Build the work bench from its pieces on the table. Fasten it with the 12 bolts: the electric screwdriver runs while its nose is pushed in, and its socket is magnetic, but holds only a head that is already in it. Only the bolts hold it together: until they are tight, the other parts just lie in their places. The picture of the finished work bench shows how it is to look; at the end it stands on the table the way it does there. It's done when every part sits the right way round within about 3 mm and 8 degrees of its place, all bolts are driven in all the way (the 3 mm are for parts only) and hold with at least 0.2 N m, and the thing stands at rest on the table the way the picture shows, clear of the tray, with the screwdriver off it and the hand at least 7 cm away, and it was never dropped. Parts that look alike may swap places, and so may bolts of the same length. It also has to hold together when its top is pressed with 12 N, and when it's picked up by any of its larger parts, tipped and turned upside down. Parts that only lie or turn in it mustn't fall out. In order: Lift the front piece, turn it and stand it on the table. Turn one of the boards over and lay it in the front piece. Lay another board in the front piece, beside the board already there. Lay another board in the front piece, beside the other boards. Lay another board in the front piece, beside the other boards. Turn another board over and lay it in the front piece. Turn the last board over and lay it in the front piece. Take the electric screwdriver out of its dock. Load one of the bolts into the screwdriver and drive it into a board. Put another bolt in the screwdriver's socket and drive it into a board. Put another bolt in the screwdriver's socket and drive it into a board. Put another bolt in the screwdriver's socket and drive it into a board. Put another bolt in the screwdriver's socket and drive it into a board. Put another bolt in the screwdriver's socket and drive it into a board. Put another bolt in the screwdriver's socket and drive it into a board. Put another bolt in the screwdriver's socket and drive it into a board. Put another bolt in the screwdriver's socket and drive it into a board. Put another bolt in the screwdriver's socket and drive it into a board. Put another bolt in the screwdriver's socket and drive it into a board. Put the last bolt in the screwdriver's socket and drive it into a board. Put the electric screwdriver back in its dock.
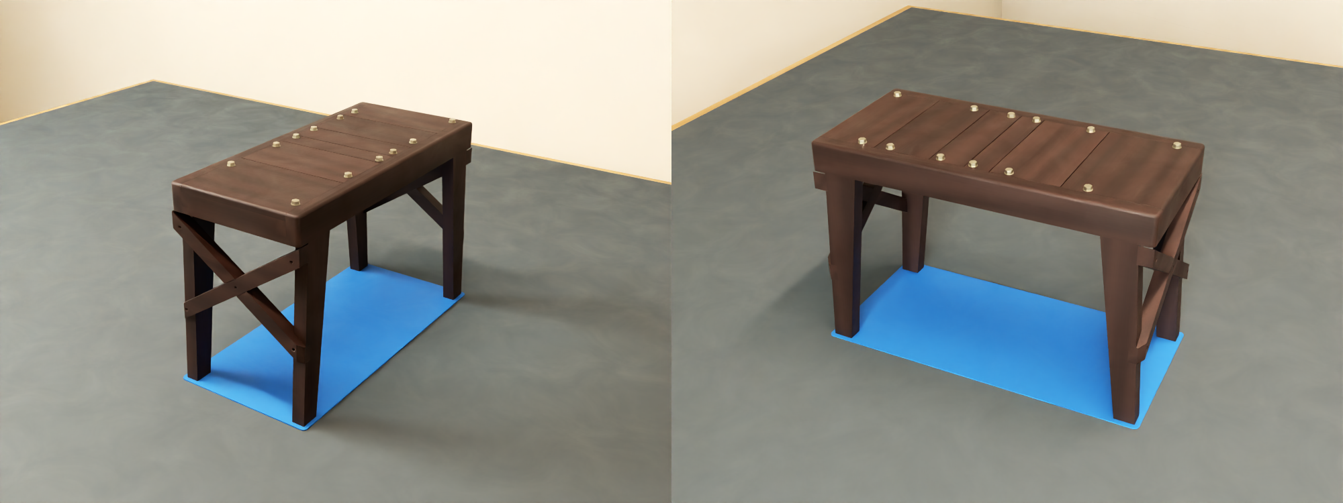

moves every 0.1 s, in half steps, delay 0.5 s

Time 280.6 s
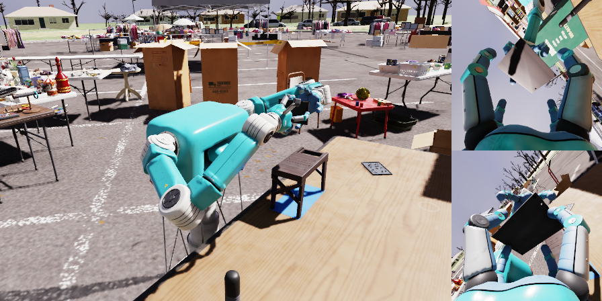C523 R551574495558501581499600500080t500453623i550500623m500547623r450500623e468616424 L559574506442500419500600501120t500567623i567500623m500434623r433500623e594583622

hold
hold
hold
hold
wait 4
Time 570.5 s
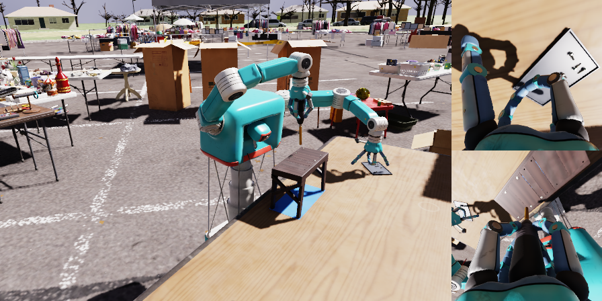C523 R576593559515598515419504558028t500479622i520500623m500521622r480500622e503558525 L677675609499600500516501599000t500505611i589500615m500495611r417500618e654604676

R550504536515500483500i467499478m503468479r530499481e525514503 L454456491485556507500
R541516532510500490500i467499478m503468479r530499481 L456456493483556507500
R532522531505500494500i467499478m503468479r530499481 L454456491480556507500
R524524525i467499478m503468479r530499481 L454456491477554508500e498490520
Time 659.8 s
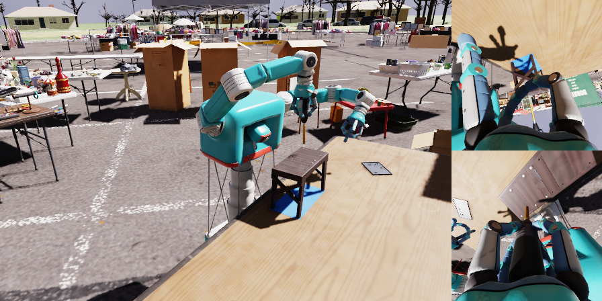C523 R574594557504600506417500556028t500480622i520500623m500521622r480500622e505557528 L647639604457580457590533471000t500507611i593500611m500494611r409500613e652604698

R491512496m504467478 L546532509534444495500t500502500m500498500
R497508500i466501476m504467478 L546532509529442494500i503500497m500498500
Ri466501476m504467478 L546532509525442493500t500501500
Ri466501476m504467478 L543532509523442492500r497500497
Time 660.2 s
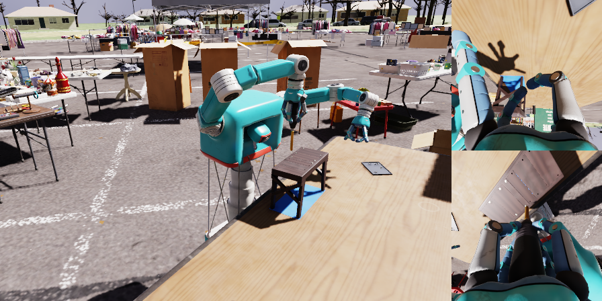C523 R563598550500600501419499558028t500480622i520500623m500521622r480500622e497557524 L656646607472592472593533516005t500510611i594500611m500491611r407500611e653601692

Ri466501476m504467478 L543532509520440493500
Ri466501476m504467478 L545532510517440493500r497500497
Ri466501476m504467478 L546532511514440495500
Ri466501476m504467478 L546532509511440495500
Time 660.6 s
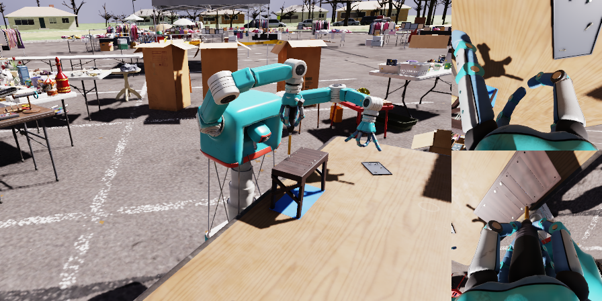C523 R562601550500600501419499558028t500480622i520500623m500521622r480500622e495558523 L667654609485598484577521560009t500511611i595500610m500488611r406500611e654602687

Ri466501476m504467478 L546532509511440495500
Ri466501476m504467478 L545532510508440496500
R497496500i466501476m504467478 L546530511505440496500
Ri466501476m504467478 L545530510505440496500
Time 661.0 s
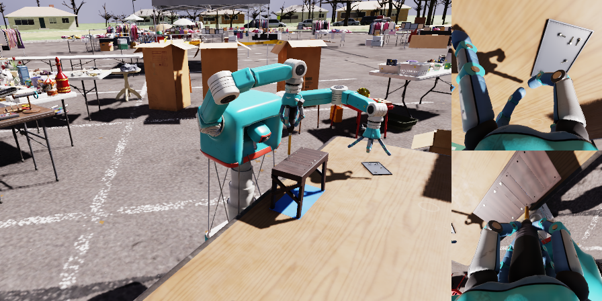C523 R562601550500600501419499558028t500480622i520500623m500521622r480500622e495558523 L677662611494600494543508590010t500512611i594500610m500488611r407500611e654604682

Rt501522488i466501476m504467478 L539528508502448497500
Rt501522488i466501476m504467478 L531524508501458498500
Ri466501476m504467478 L522516506501470498500e499498484
Ri466501476m504467478 L515508503501480498500e499484484
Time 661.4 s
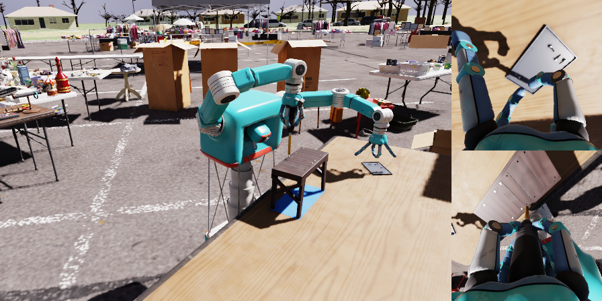C523 R562601550500600501419499558028t500480622i520500623m500521622r480500622e495558523 L687670613498600498499502600010t500512611i594500610m500488611r407500611e655607678

Ri466501476m504467478 L509500501498490499500
Ri466501476m504467478 L502498504500496500500
Ri466501476m504467478
Ri466501476m504467478 L497496500
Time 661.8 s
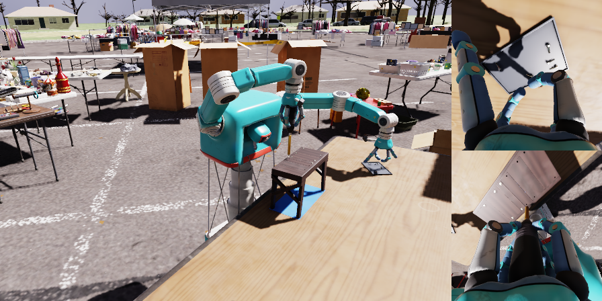C523 R562601550500600501419499558028t500479622i520500623m500521622r480500622e495558523 L695676615499600500467500594010t500512611i594500610m500488611r407500611e655609674

Ri466501476m504467478
Ri466501476m504467478
Ri466501476m504467478
Ri466501476m504467478
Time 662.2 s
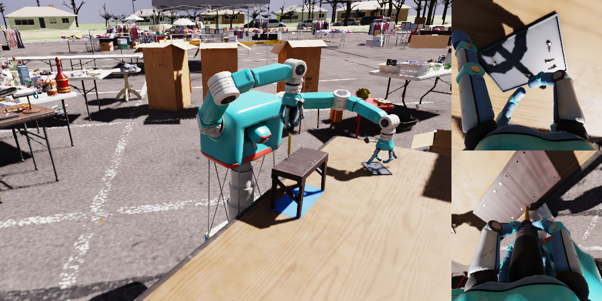C523 R562601550500600501419499558028t500479622i520500623m500521622r480500622e495559523 L696676615500600500462500593010t500512611i594500610m500488611r407500611e655608673

Ri466501476m504467478
Ri466501476m504467478
Rm504467478
Rm504467478
Rm504467478
Rm504467478
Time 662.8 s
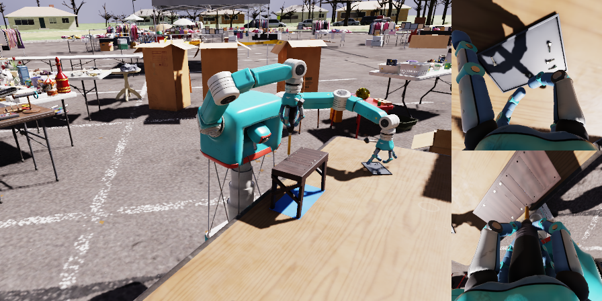C523 R562601549500600501419499558028t500479622i520500623m500521622r480500622e495559523 L696676615500600500463500593010t500512611i594500610m500488611r407500611e654608673

Rm504467478
R500496500m504467478
R500498497m504467478
R501502496m504467478
R500502497m504467478e497496498
R499502502m504467478
R498504503m504467478
R499506502m504467478
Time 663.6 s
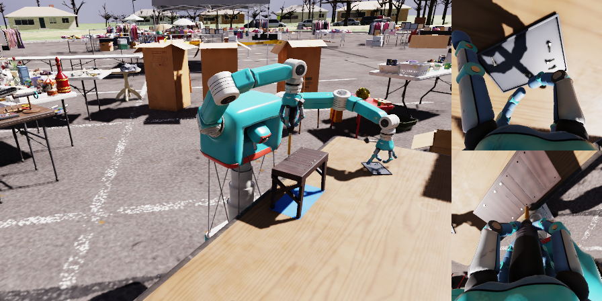C523 R562601549500600501419499558028t500479622i520500623m500521622r480500622e496559523 L696676615500600500463500593010t500512611i594500610m500488611r407500611e654608673

Ri466501477m504467478
Rm504467478
Rt501523487m504467478
Rt501523487m504467478
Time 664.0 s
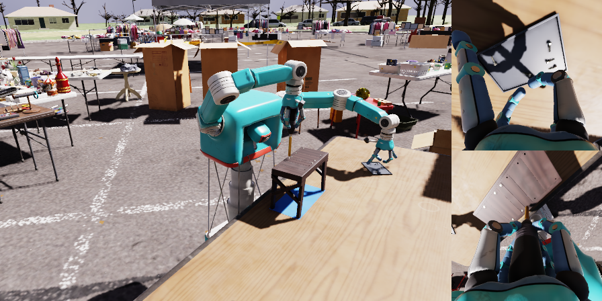C523 R562602549500600501419499558028t500479622i520500623m500521622r480500622e495559523 L696676615500600500463500593010t500512611i594500610m500488611r407500611e654607673

Rt501523487m504467478
R499496502m504467478
R499492502t501523487m504467478
Rt501523487m504467478
Rt501523487m504467478
R496498502t501523487m504467478
R497502500t501523487m503467478
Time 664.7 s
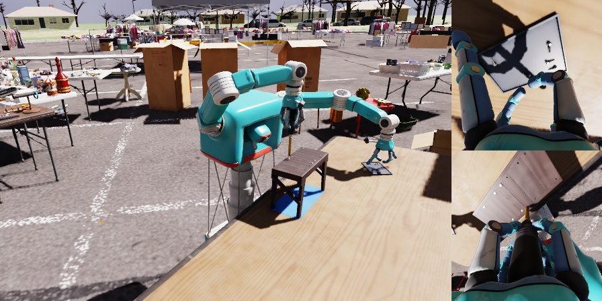C523 R562602549500600501419499558028t500479622i520500623m500521622r480500622e495559523 L696676615500600500463500593010t500512611i594500610m500488611r407500611e654607672

R499502502t501523487m503467478
Rt501523487m503467478
Rt501523487m503467478
Rt501523487m503467478
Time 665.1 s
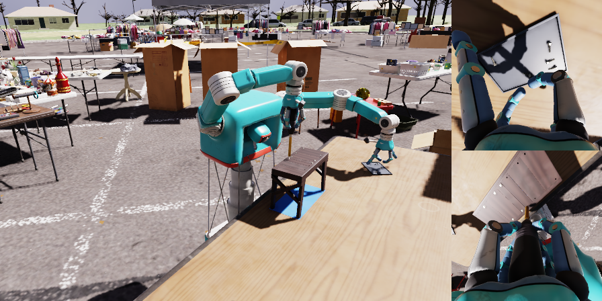C523 R562602549500600501419499558028t500479622i520500623m500521622r480500622e495559523 L696676615500600500463500593010t500512611i594500610m500488611r407500611e654607673

Rt501523487m503467478
Rt501523487m503467478
Rt501523487m503467478
Rt501523487m503467478
Rt501523487m503467478
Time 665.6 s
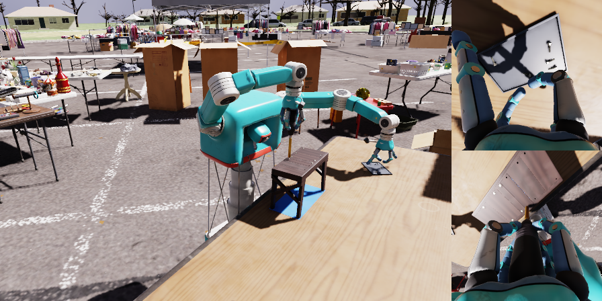C523 R562603549500600501419499558028t500479622i520500623m500521622r480500622e495559522 L696676615500600500463500593010t500512611i594500610m500488611r407500611e654607673

Rt501523487m503467478
Rt501523487m503467478
Rt501523487m503467478
Rt501523487m503467478
Rt501523487m503467478
Rt501523487m503467478
Rt501523487m503467478
Rt501523487m503467478
Rt501523487m503467478
Rt501523487m503467478
Rt501523487m503467478
Rt501523487m503467478
Rt501523487m503467478
Rt501523487m503467478
Rt501523487m503467478
Rt501523487m503467478
Rt501523487m503467478
Rt501523487m503467478
Rt501523487m503467478
Rt501523487m503467478
Rt501523487m503467478
Rt501523487m503467478
Rt501523487m503467478
Rt501523487m503467478
Rt501523487m503467478
Rt501523487m503467478 L499498502
R499498502t501523487m503467478 L499504502
R499502502t501523487m503467478 L499512502
R497504500t501523487m503467478 L500522500498500499500
R497504500t501523487m503467478 L498528499
R499504502t501523487m503467478 L497528500
R499508502t501523487m503467478 L499524502
R499510502m503467478 L502520501
R497508500m503467478 L500514500
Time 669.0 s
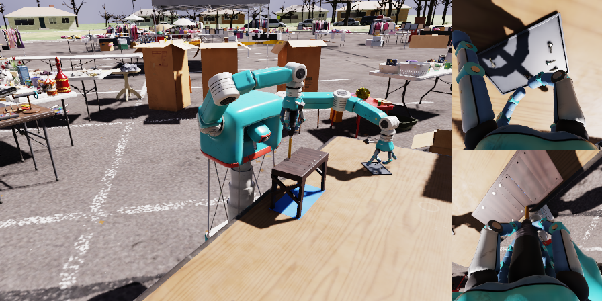C523 R562604549500600501419499558028t500479622i520500623m500521622r480500622e495560522 L696679615500600500463500593010t500512611i594500610m500488611r407500611e654609672

R497508500m503467478 L498508499
Rm503467478 L497506500
R500508500m503467478 Lt500501501
R500510500m503467478
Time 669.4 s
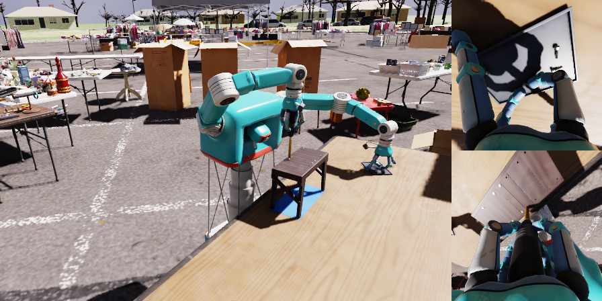C523 R562605549500600501419499558028t500480622i520500623m500521622r480500622e495560522 L696685615500600500462500593010t500512611i594500610m500488611r407500611e654612671

Rm503467478 Lm500499502
R498510499m503467478 Lt500502502
Rm503467478
R500512500m503467478
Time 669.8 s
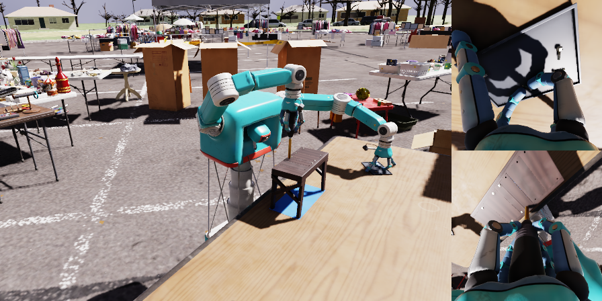C523 R562605549500600501419500558028t500480622i520500623m500521622r480500622e495560522 L696686615501600499462501593009t500511610i594500610m500489610r407500611e654613671

Rm503467478 Lt500502503
R500510500m503467478 Lm500498503
Rm503467478
Rm503467478
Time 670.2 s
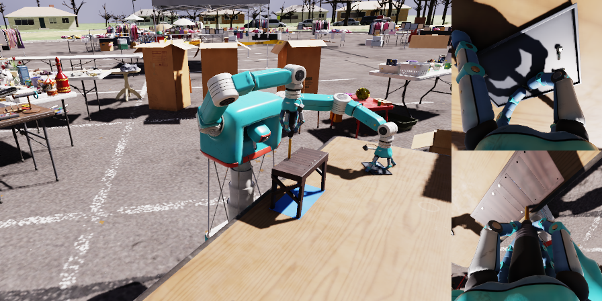C523 R562606549501600501419500558028t500480622i520500623m500521622r480500622e495560522 L696686615501600499462501593009t500511610i594500610m500489610r407500611e654613671

Rm503467478 Lt500499502i502500498m500502502
Rm503467478 Lt500496501m500504501
Rm503467478 Lm500505500
Rm503467478 Lt500496500m500505500
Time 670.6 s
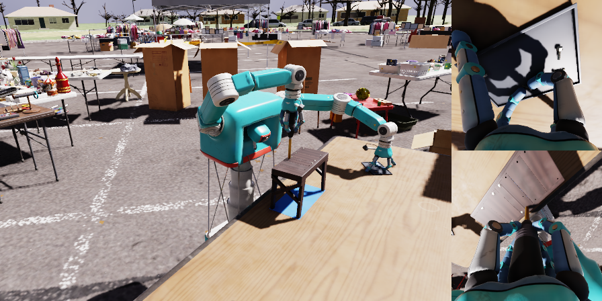C523 R562606549501600501419500558028t500480622i520500623m500521622r480500622e495560522 L696686615501600499462501593009t500511610i594500610m500489611r407500611e654613671

Rm503467478 L499506502t500496501m500504501
Rm503467478 Lt500501501m500499501
Rm503467478 Lt500499499i502500499m500503498r498500498
Rm503467478 Lt500498498i499500500m500504496r500500499
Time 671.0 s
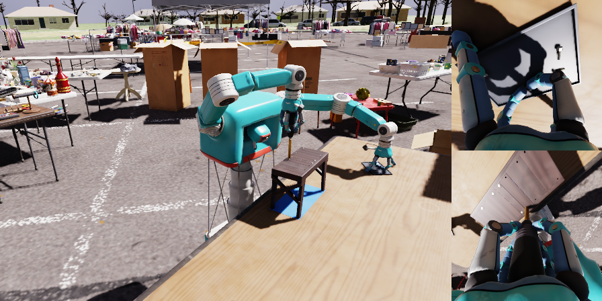C523 R562606549501600501419500558028t500480622i520500623m500521622r480500622e495560521 L696686615501600499462501593001t500507610i594500611m500493610r407500611e654613671

Rm503467478 Li498500501r501500501
Rm503467478 L499502502i496500503m500504498
Rm503467478 L499498502i496500503r501500500
Rm503467478 L499492502
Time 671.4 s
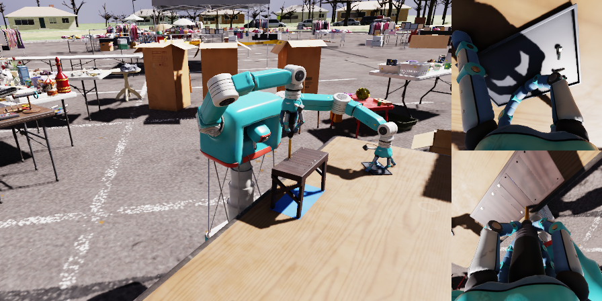C523 R562606549500600501419500558028t500480622i520500623m500521622r480500622e495560521 L696686615501600499462501593000t500506610i594500611m500494610r407500611e654613671

Rm503467478 L499488502i496500503
Rm503467478 L500482500i496500503m500505497r504500503
Rm503467478 L500478500t500497498i496500503m500506496
Rm503467478 L499478502t500496497i495500503m500507495r504500503
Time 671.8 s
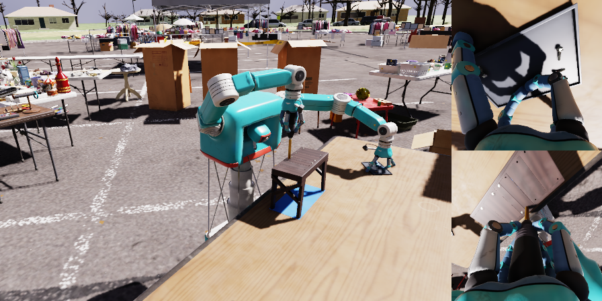C523 R562606549500600501419500558028t500480622i520500623m500521622r480500622e495560521 L696686615500600500463501593000t500506610i591500613m500494610r409500613e654613671

Rm503467478 L499482502t500495497i495500503r506500504
Rm503467478 Li495500503m500508494
Rm503467478 Lt500494496i495500503m500509493r505500503
Rm503467478 Li495500503r504500502
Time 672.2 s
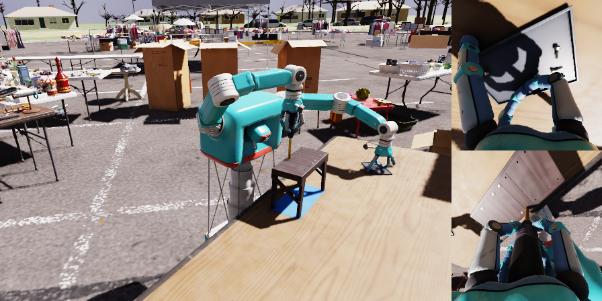C523 R562606549500600501419500558028t500480622i520500623m500521622r480500622e495560521 L696684615500600500463500593000t500506610i587500616m500495610r412500615e654611672

Rm503467478 Li495500502r504500502
Rm503467478 Lr504500502
Ri467500477m503467478 Lt500496497i497500501m500508494r504500502
Rm503467478 Lt500497497m500507495r504500502
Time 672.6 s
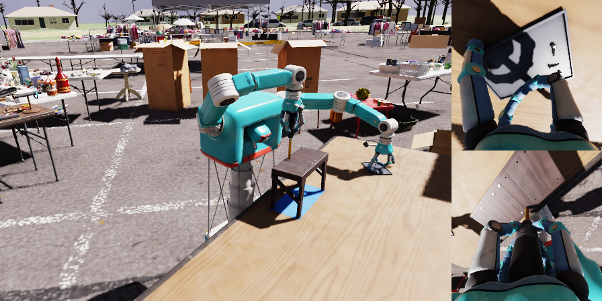C523 R562606549500600501419500558028t500480622i520500623m500521622r480500622e495560521 L696682615500600500463500593000t500505610i581500619m500495610r417500618e654610672

Rm503467478 Lt500497498m500506496
Rm503467478 Lt500498498m500505496r501500500
R499504502500502500500t501523487m503467478 Li502500499m500504497r499500499
Rt501523487m503467478 Lt500498499i503500499r497500499
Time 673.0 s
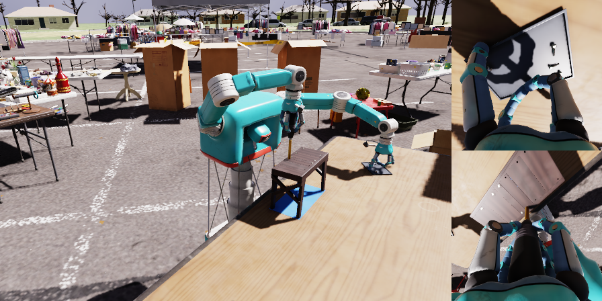C523 R562606549500600501419500558028t500480622i520500623m500521622r480500622e495560521 L696682615500600500463500593000t500505610i576500621m500495610r422500621e654610672

Rt501523487m503467478 Li504500498r496500498
Rt501523487m503467478 Lt500499499i504500498m500503498r496500498
Rt501523487m503467478 L498492499i504500498r497500498
R497502500t501523487m503467478 L498486499500502500500r497500498
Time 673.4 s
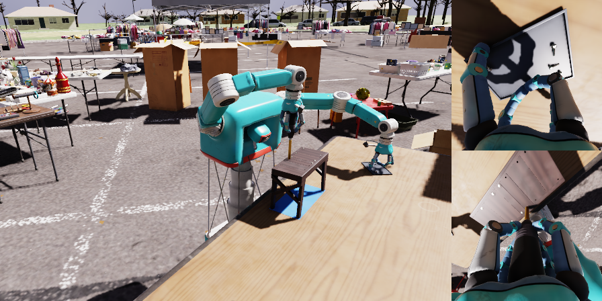C523 R562606549500600501419500558028t500479622i520500623m500521622r480500622e495560521 L696682615500600500463500593000t500506610i576500621m500495610r424500621e654610672

R497498500t501523487m503467478 L493476500500508500500i503500499r497500498
R499494502t501523487m503467478 L487470498500514500500i502500499
R499488502t501523487m503467478 L476462495499526502500r498500499
R499484502t501523487m503467478 L466458493499536502500i501500499
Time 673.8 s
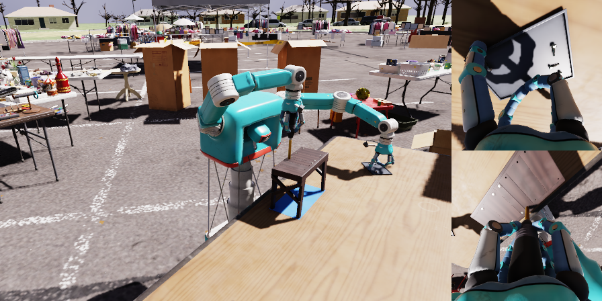C523 R562606549501600501419500559028t500479622i520500623m500521622r480500622e495560521 L696682615500600500463500593000t500506610i580500619m500495610r420500619e654610672

R500478503t501523487m503467478 L455456490497546500500
R501472506501500498500t501523487m503467478 L448456490496556502500
R509474509504500495500t501523487m503467478r531500480 L445460490495560504500
R521472512509500491500m503467478 L447460488495560504500
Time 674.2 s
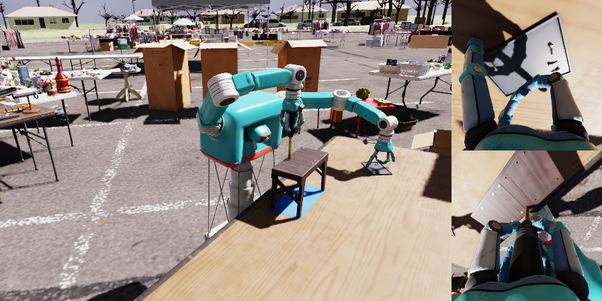C523 R562605548500600501419499559028t500479622i520500623m500521622r480500622e495560522 L693676614500600499473500596000t500506610i583500618m500495610r417500618e654607674

R534468522513500485500m503467478 L447460488492560504500
R545466530518500479500m503467478 L448458487489558505500
R556466538524500473500m503467478 L447460488488558506500
R565464543528500471500m503467478 L447460488485560507500
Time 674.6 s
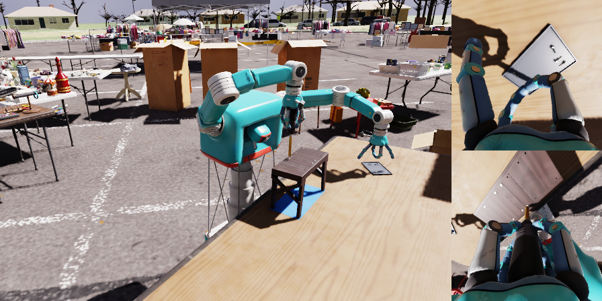C523 R563601549502600502419500559028t500479622i520500623m500521622r480500622e496559523 L683667611498600497513503599000t500506610i584500617m500495610r416500617e654602678

R570462543531500468500m503467478 L447460488481560506500
R571462545531500468500m503467478e523512499 L447460488478558506500
R568468542527500470500m503467478 L447460491475558507500
R564474541524500473500t501523487m503467478 L447460491473558507500
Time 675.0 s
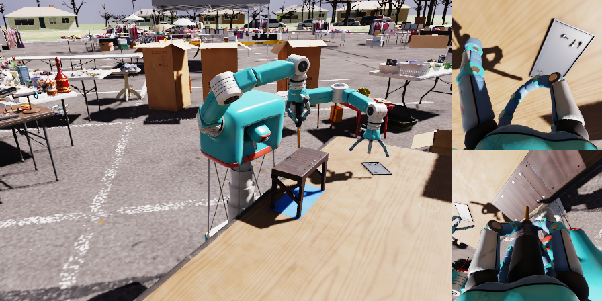C523 R573595556516597516419503559028t500479622i520500623m500521622r480500622e499560523 L671659608493599492554511583000t500506610i584500617m500495610r416500617e654599682

R558488540521500478500t501523487m503467478 L448460490471556506500
R550500536515500483500t501523487m503467478 L449460488466554505500
R541514535507502490500t501523487m503467478 L451462489462552505500
R532522534504502495500t501523487m503467478 L451464492462550505500e496502522
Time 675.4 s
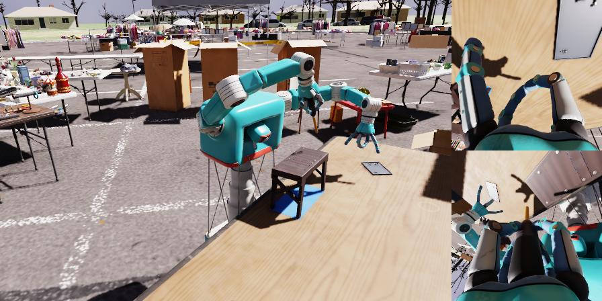C523 R589588565537586537421508560028t500479622i520500623m500521622r480500622e505563523 L659651605482597481584525549000t500506610i584500617m500495610r416500617e653598686

R526524529t501523487m503467478e523508509 L451464492459548505500
R519522521t501523487m503467478 L453464490456544503500
R513512517t501523487m503467478 L454464491452542502500
R507510510t501523487m503467478 L453468493449540502500
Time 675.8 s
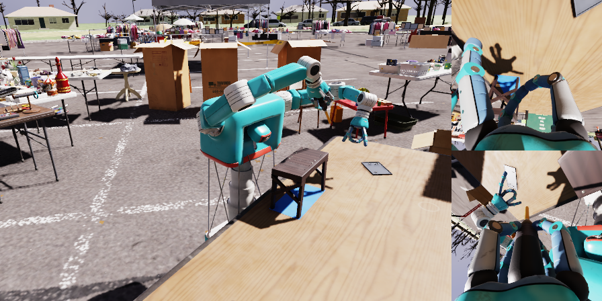C523 R601588574546576546422510562028t500479622i521500623m500521622r480500622e511566524 L648643602469590468594534504000t500506610i584500617m500495610r416500617e653599690

Rt501523487m503467478 L455468490447536501500
Rt501523487m503467478 L457468491449532502500
Rt501523487m503467478 L462472495454526501500
Rt501523487m503467478 L471478496462520502500
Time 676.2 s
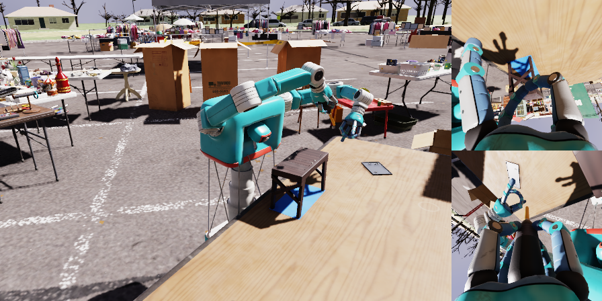C523 R606593579547575546422511562028t500479622i521500623m500521622r480500622e516568526 L638635599454576454588530462000t500506610i584500617m500495610r416500617e652600695

Rt501523487m503467478 L480484498473514500500
Rt501523487m503467478 L487488498483508500500
Rt501523487m503467478 L491492499490504500500
Rt501523487m503467478
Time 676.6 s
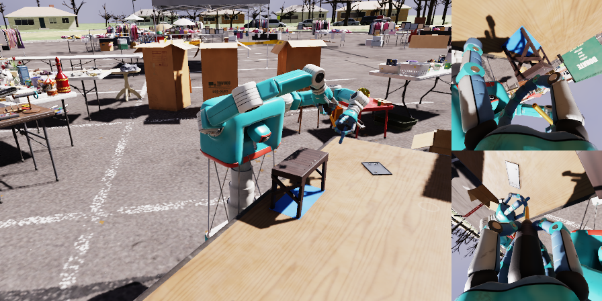C523 R607594579547575546422511562028t500479622i521500623m500521622r480500622e517568526 L629629597441556442575510435000t500506610i584500617m500495610r416500617e652606700

Rt501523487m503467478 L499496502
Rt501523487m503467478
Rt501523487m503467478
Rt501523487m503467478
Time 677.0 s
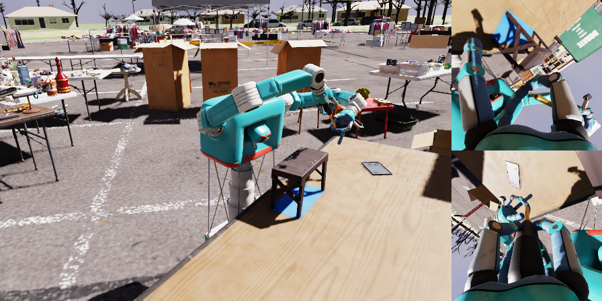C523 R607594579547575546422511562028t500479622i521500623m500521622r480500622e516568526 L626626596437547438570500429000t500506610i584500617m500495610r416500617e651609700

Rt501523487m503467478
Rt501523487m503467478
Rt501523487m503467478
Rt501523487m503467478
Rt501523487m503467478
Rt501523487m503467478
Rt501523487m503467478
R498496503498498499500t501523487m503467478
R500500503493488493500t501523487m503467478
R503504502485474484500t501523487m503467478
R506508502476462478500t501523487m503467478
R509508501473458476500t501523487m503467478
R508508503478468479500t501523487m503467478
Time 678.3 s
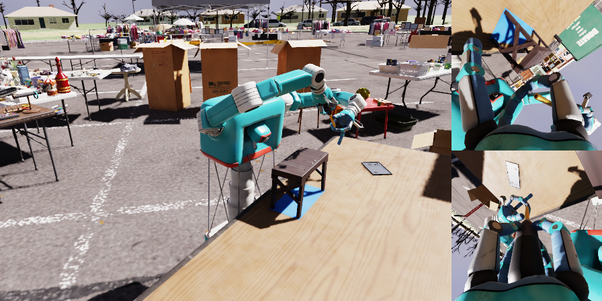C523 R607594579547575546422511561028t500479622i521500623m500521622r480500622e517568526 L626626596437547438570500428000t500506610i584500617m500495610r416500617e651609700

R504506505488480486500t501523487m503467478 L499494502
R501502506495490494500t501523487m503467478
R502500504t501523487m503467478
R502500504t501523487m503467478
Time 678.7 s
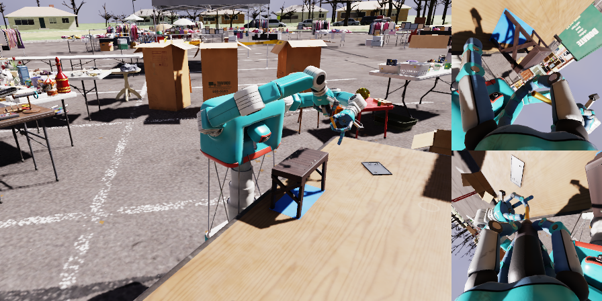C523 R608597579546575547412531537028t500479622i521500623m500521622r480500622e519572526 L626626596437547438570500428000t500506610i584500617m500495610r416500617e651609700

R499498504t501523487m503467478
R499496504t501523487m503467478 Lt500498499
Rt501523487m503467478
Rt501523487m503467478
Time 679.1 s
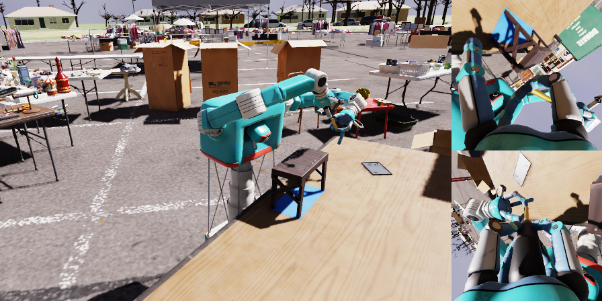C523 R610599580547575547412538527028t500479622i521500623m500521622r480500622e520574525 L626626596437547438570500428000t500506610i584500617m500495611r416500617e651609700

R499496502t501523487m503467478
Rt501523487m503467478
R500494503t501523487m503467478
R499494504t501523487m503467478
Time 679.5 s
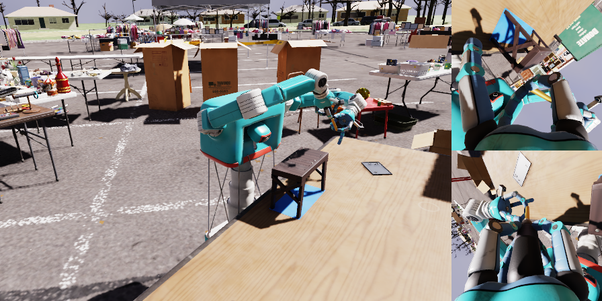C523 R610599580547575547412538527028t500479622i521500623m500521622r480500622e521574526 L626626596437547438570500428000t500506611i584500617m500495611r416500617e651609700

R498494506t501523487m503467478
Rt501523487m503467478
R500496503t501523487i467500478m503467479
Rt501523487m503467479
Rt501523487m503467479
R498498503t501523487m503467479
